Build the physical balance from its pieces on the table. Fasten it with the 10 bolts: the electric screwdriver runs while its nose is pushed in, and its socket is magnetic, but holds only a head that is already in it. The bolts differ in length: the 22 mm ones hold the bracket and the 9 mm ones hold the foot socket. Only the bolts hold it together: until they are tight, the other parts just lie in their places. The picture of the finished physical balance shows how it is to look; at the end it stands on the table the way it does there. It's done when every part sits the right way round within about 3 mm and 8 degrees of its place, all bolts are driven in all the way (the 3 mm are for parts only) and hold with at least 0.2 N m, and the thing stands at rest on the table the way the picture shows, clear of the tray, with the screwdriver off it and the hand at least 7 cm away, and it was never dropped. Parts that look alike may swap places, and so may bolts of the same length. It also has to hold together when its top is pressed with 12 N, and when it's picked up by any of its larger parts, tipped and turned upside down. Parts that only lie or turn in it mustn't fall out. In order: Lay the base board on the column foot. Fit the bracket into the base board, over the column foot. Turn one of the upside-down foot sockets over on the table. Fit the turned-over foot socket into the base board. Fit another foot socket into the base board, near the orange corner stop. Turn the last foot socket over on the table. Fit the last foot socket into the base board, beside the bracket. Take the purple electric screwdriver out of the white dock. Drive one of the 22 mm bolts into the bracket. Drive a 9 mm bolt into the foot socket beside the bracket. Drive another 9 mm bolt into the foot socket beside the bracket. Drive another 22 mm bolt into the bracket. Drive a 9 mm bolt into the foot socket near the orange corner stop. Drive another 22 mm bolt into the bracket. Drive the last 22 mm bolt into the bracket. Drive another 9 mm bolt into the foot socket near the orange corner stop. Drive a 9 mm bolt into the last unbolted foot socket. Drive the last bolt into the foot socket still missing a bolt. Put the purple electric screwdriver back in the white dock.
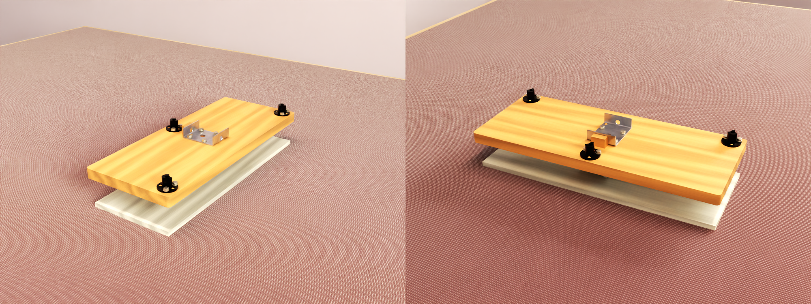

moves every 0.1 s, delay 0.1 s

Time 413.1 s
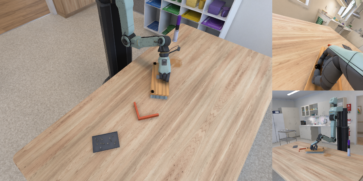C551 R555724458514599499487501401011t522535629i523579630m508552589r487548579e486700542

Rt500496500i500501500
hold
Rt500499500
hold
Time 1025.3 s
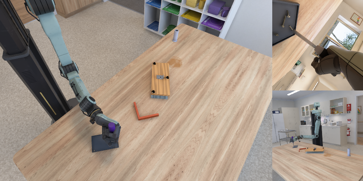C551 R471698324511507401599503511000t544576623i527549577m507548577r487545571e391695450

R505502501498489500500
R504502501498488500500
R500502502498490500500
R496502502499492500500
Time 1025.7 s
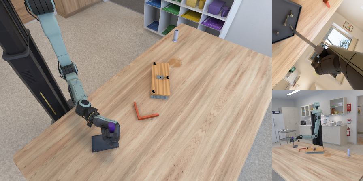C551 R473698324526506404596503527000t544576623i527549577m507548577r487545571e390694447

R492502503499495500500r499501498
R489502504499497501500
R486502505499498501500
R485502504
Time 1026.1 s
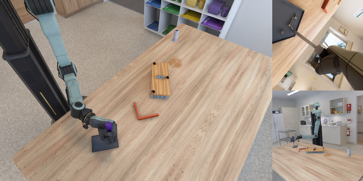C551 R470698325532506406594503533000t544576623i527549577m507548577r486545571e388695448

R485502504
R485502504r500502497
R485503504
R485502504
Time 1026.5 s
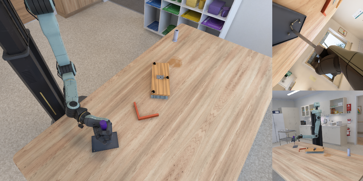C551 R463698327533505406594503533000t544576623i527549577m507548577r486545571e386696451

R485502505
R485502505r501502498
R485503505
R485503504
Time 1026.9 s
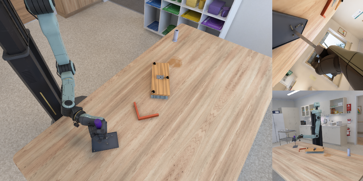C551 R457698329533505406594503533000t544576623i527549577m507548577r487545571e384696455

R486502504
R486502504
R485502504
R485502505r499502497
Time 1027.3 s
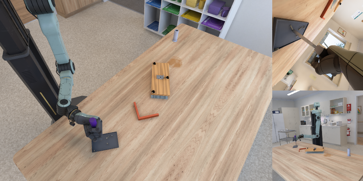C551 R451698330533505406594502533000t544576623i527549577m507548577r487545571e383696457

R487501504
R490500504
R494498503
R499497501500500501500r500502498
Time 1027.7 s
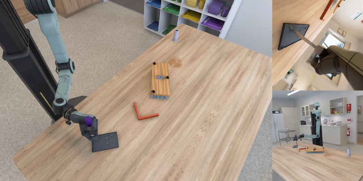C551 R446697332533505406594503533000t544576623i527549578m507548577r487545571e382697460

R508497498502500506500
R516499495504500512500
R520503493506500516500
R522507493507500517500i500507493
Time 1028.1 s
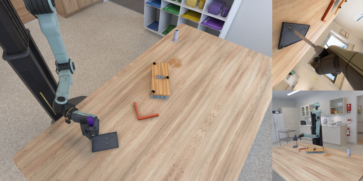C551 R451698331532512406593514534000t544576623i527549578m507548577r487545571e384696455

R521508493508500517500
R520510493508499517500
R520511493508499517500
R519512493508500517500r500502497
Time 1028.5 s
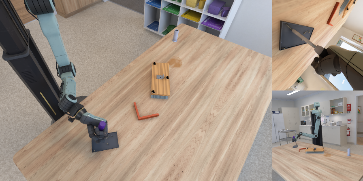C551 R460703328527529408587534537000t544576623i527549578m507548577r487545571e390694444

R518513493508500517500m499508496
R517515493508500517500
R516516494508500516500
R514518495508500516500
